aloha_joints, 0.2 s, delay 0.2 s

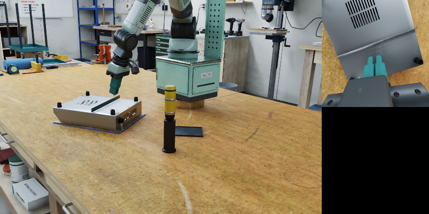R joints -39 45 -31 118 12 21 74, 427 10 897, 10 -28 -95, -93 -36 1, 6. Camera 1094 1133 1217, -61 -74 -29, -77 63 1
[-0.687, 0.778, -0.548, 2.068, 0.206, 0.361, 1.294, 0.07]

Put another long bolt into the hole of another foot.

[-0.226, 0.794, -0.276, 1.821, 0.162, 0.483, 0.889, 0.00]
